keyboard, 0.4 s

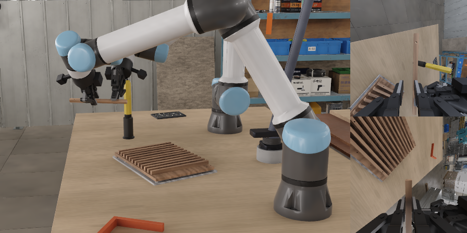R -212 323 1701, -12 69 -71, -12 -72 -68, 12. L -281 316 1650, 13 72 68, 12 -70 71, 22. Camera 539, 0 23 97, 100 0 0

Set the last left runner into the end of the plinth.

R> r1 x12 L> d4 f3 w20
